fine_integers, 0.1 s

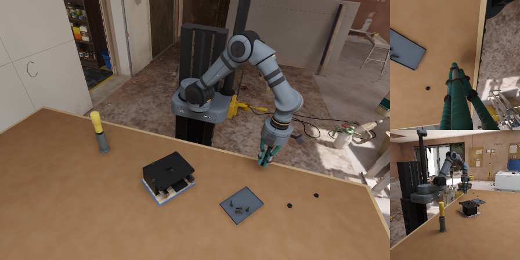R 343 396 77, 1 0 -100, -78 -62 -1, 16. Base. Camera 999 224 704, -76 -16 -63, -26 96 8
34303,39634,7694,-28270,13593,-69,1563,0,0,0

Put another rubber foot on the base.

36335,35711,9882,-28014,14299,-14,1376,-2,-11,0
